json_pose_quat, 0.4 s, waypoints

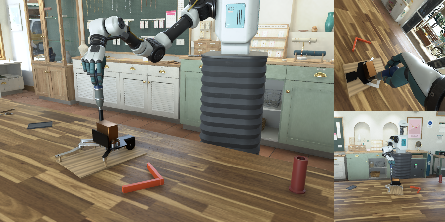R 580 -446 283, 2 0 -100, 97 26 2, 22, tips 16 27 125, 24 62 124, 6 66 125, -10 43 55, -22 42 50. Base. Camera 1545 139 474, -92 -30 -27, -31 95 0
{"arm": {"position": [0.580, -0.446, 0.283], "rotation": [0.011, 0.609, 0.793, 0.006], "gripper": 0.022, "thumb": [0.016, 0.027, 0.125], "index": [0.024, 0.062, 0.124], "middle": [0.006, 0.066, 0.125], "ring": [-0.010, 0.043, 0.055], "little": [-0.022, 0.042, 0.050]}, "base": [0.000, 0.000, 0.000]}

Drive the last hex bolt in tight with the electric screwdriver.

{"arm": {"position": [0.581, -0.444, 0.282], "rotation": [0.011, 0.609, 0.793, 0.003], "gripper": 0.008, "thumb": [0.019, 0.057, 0.114], "index": [0.022, 0.052, 0.121], "middle": [0.005, 0.049, 0.117], "ring": [-0.010, 0.042, 0.056], "little": [-0.021, 0.042, 0.050]}}
